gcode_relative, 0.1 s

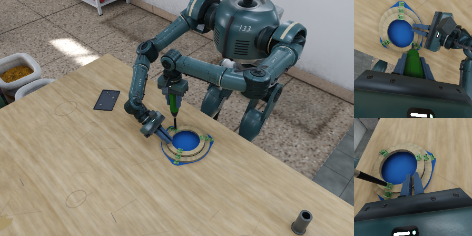R 512 6 799, -21 74 -64, 96 28 0, 7. L 450 -15 956, 0 0 -100, 26 -97 0, 33. Base. Camera 1043 619 1759, -48 -51 -72, -70 71 -3

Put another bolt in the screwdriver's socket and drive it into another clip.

T1 G91 G1 X-0.1 Y-2.0 Z6.1 A-0.3 B0.0 C0.2 S8.7
T2 G91 G1 X-0.1 Y-0.1 Z9.8 A0.0 B0.0 C0.0 S0.0
